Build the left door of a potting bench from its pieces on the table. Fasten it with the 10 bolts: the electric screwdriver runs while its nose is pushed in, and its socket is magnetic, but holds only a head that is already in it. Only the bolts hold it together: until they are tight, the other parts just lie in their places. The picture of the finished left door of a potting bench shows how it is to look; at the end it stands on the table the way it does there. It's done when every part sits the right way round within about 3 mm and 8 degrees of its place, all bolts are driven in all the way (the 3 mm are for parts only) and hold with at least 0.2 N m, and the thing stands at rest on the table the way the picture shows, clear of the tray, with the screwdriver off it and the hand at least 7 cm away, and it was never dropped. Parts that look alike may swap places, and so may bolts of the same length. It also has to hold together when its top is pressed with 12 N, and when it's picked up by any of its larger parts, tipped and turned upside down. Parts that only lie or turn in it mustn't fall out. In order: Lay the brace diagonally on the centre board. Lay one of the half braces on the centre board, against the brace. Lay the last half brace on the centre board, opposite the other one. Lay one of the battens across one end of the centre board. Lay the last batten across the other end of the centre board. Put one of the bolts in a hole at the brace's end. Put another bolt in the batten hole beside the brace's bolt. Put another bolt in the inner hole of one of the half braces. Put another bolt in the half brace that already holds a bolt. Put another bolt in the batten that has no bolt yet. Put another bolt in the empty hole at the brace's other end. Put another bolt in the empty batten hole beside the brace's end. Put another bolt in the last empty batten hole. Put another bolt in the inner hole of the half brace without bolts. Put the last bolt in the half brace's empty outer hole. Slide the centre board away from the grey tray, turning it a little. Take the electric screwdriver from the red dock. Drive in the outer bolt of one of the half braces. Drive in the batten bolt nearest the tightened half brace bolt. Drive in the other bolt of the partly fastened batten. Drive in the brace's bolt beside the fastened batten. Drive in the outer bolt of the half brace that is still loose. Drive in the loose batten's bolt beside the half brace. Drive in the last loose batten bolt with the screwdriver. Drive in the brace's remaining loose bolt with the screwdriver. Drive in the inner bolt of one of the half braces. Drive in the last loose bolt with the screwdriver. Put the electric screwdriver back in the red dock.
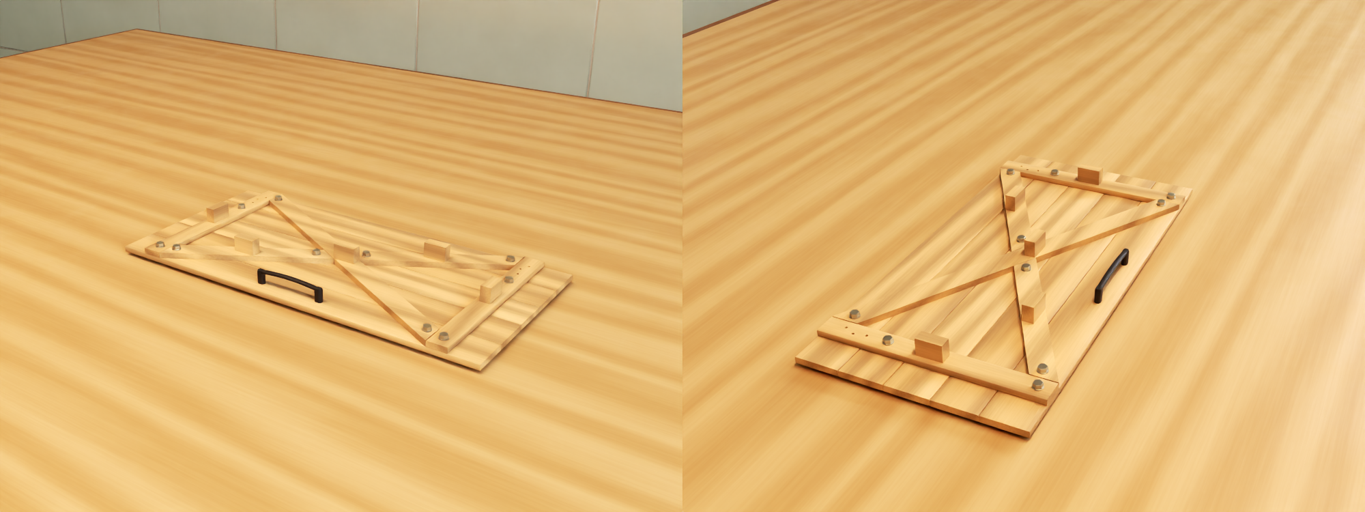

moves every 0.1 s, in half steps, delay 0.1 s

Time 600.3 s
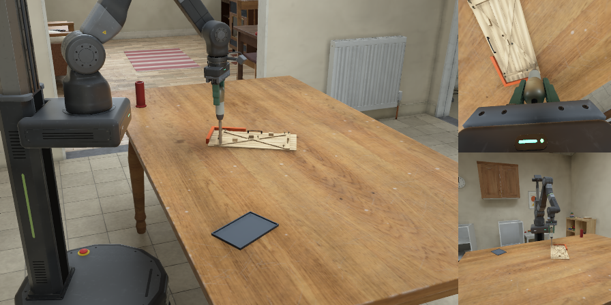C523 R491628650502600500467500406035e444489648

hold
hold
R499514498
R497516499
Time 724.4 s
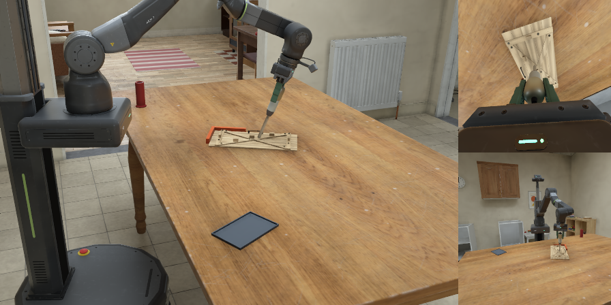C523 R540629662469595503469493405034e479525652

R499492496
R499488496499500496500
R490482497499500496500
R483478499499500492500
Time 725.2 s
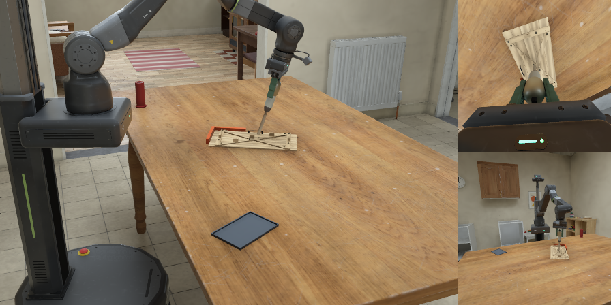C523 R536624662477597502469494405034e471514651

R436486492496500470500
R441490493497500472500
R454494495497500480500
R469498496497500486500
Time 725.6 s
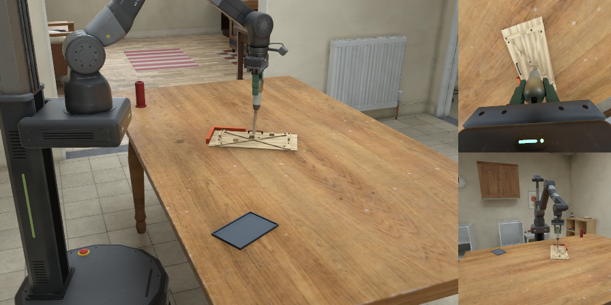C523 R523622660499600499468499405034e456498651

R484502497
R495504498499500496500
hold
hold
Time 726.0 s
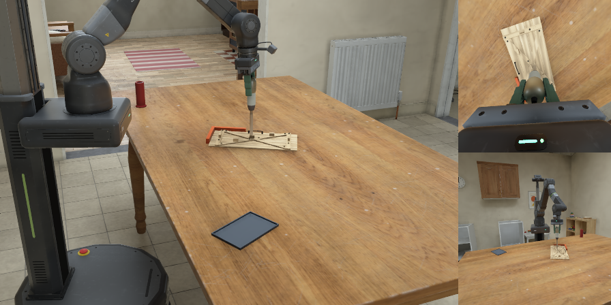C523 R518622660508600498468500405034e452495651

hold
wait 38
R494500500
R490502501501500502500
R488502502
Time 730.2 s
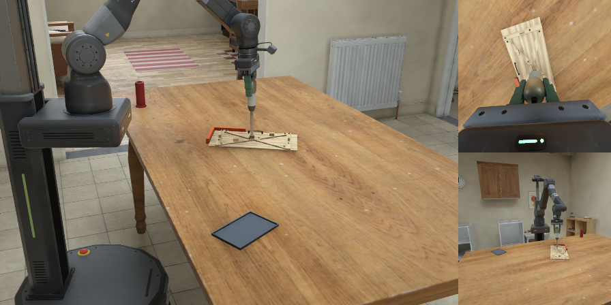C523 R518623660508600498468500405034e452495651

R491504503
R494506502
R497506499
R497504499
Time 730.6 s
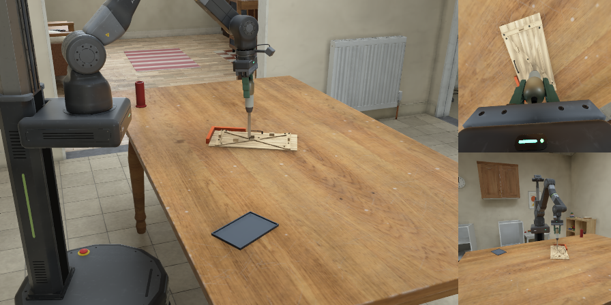C523 R516624660507600498468500405034e453496652

R497502499
R499502498
R499502498
R499502498
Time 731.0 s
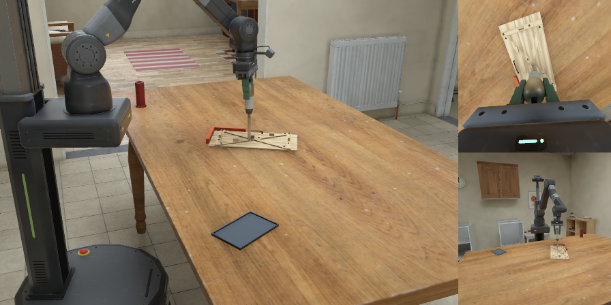C523 R516626660507600498468500405034e453496652

R499504498
R499506498
R499508498
hold
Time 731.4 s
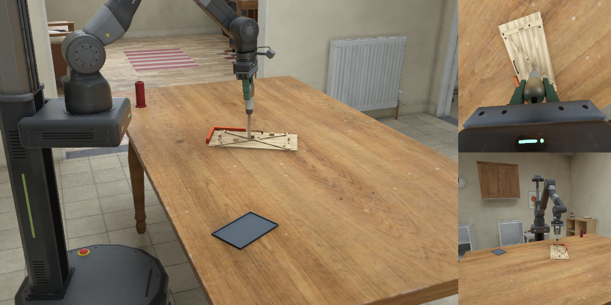C523 R516626660507600498468500405034e454497652

R499506496
R497506497
R497506499
hold
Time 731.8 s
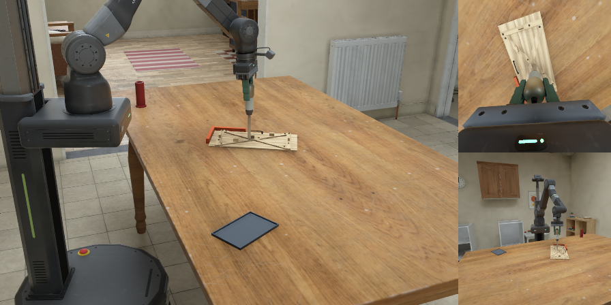C523 R516626660507600498468501405034e454497652

hold
R499506498
hold
R497506499
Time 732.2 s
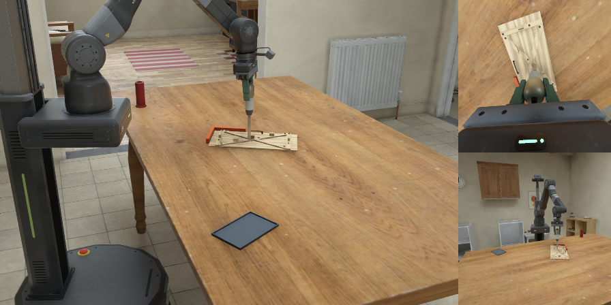C523 R516627660507600498468500405034e454497653

R497506499
hold
R499506498
hold
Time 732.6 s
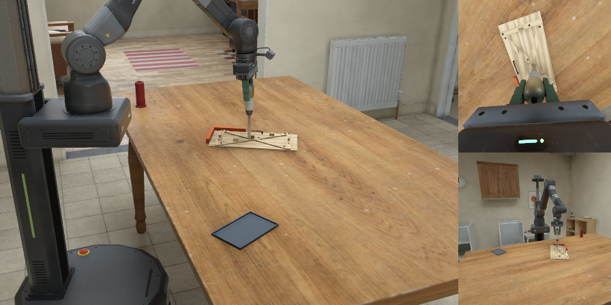C523 R516627660507600498468500405034e454497653

hold
R497508499
hold
hold
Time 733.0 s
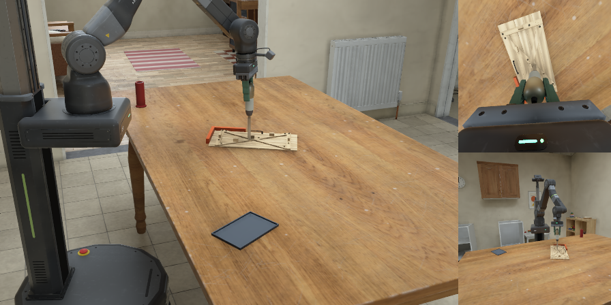C523 R516627660507600498468500405034e454497653

R499506498
hold
hold
hold
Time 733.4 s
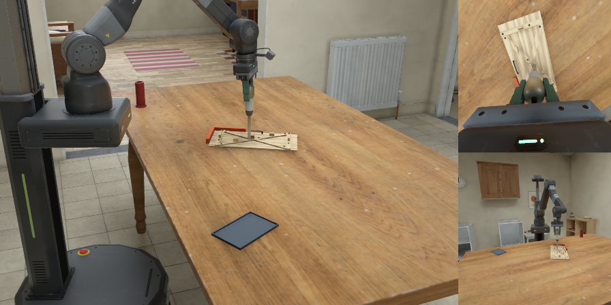C523 R516627660507600498468500405034e454498653

hold
hold
R497508499
hold
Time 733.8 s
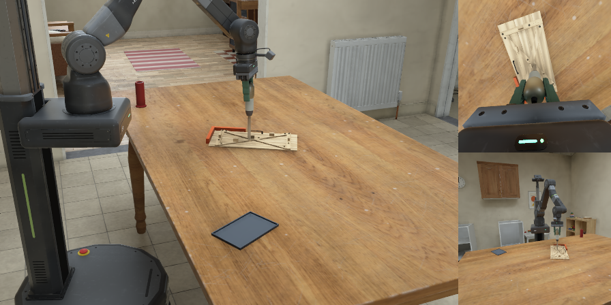C523 R516627660507600498468500405034e454498653

hold
R499508498
hold
R499508498
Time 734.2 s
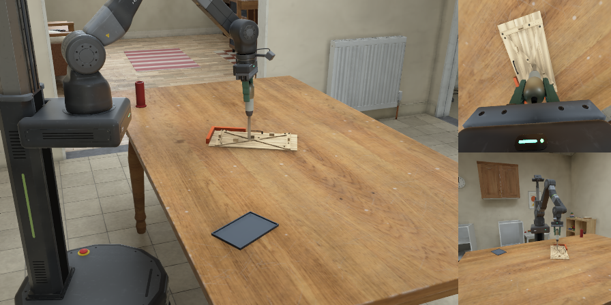C523 R516627660507600498468500405034e455498653

hold
R499508498
hold
hold
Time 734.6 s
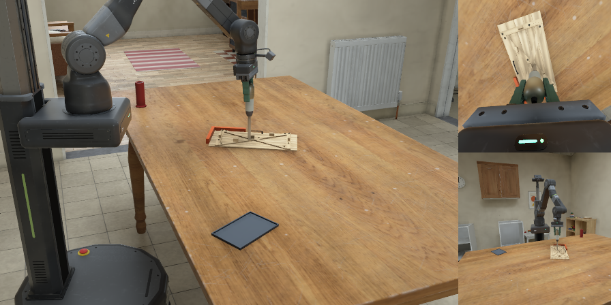C523 R517628660507600498468500405034e455498653

hold
R497510499
hold
hold
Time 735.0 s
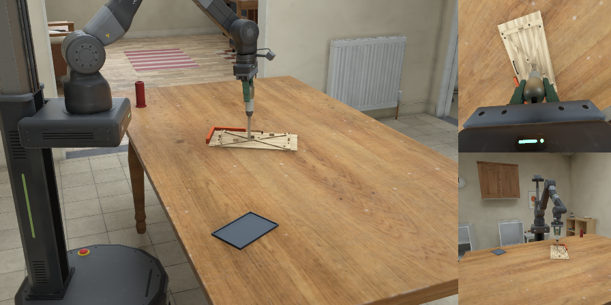C523 R517628661507600498468500405034e455498653

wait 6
R499508498
R499506496
R502504495503502501500
R508502493503502508500
R520504491505500515500
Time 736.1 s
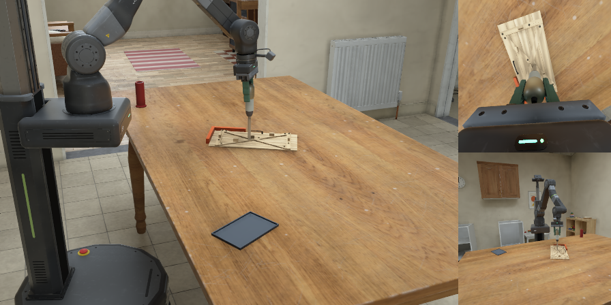C523 R517627660506600498468501405034e455498653

R529506486507500521500
R533506485508500523500
R531508485508500523500
R529510486507500521500
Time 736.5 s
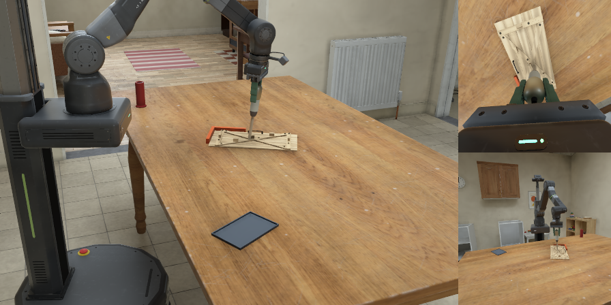C523 R523627658490599504468501405034e463504649

R527510487506500519500
R524510490503500516500
R518508490502500512500
R510504492502500506500
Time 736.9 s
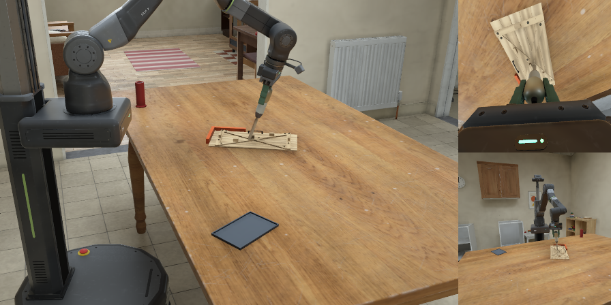C523 R529628656473596510468501405034e473514646

R502500495
R499494496497500499500
R499490498
R492482503497498499500
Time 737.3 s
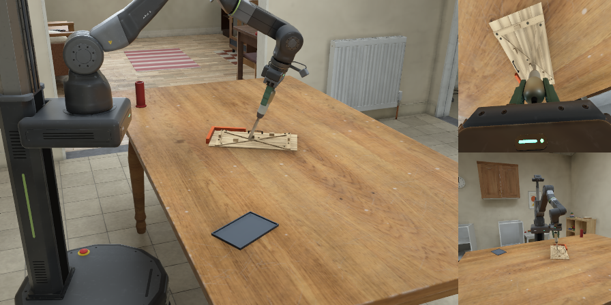C523 R530629655469594512467501406034e475516645

R483474512501494497500
R469468526502490495500
R451470542504486494500
R436472555504482494500
